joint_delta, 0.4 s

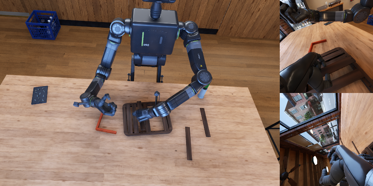R joints 23 18 7 84 122 -66 65, 528 -211 1058, -2 64 77, 78 50 -39, 25, tips 17 19 106, 17 74 108, 6 44 74, -10 40 66, -21 39 60. L joints 70 15 -85 69 106 -59 -35, 449 -55 808, -32 -4 -95, -13 99 0, 13, tips 17 -27 107, 18 -66 108, 7 -45 62, -10 -43 56, -22 -42 51. Torso joints 284. Base. Camera 1090 -106 1881, -61 3 -79, -2 100 6

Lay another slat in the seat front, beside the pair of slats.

R500500500500500500500499t500500500i500500500m500500499r500500500l500500499 L472480508443511487445487t500493498i501507498m500500500r500500500l500500500 B500500500
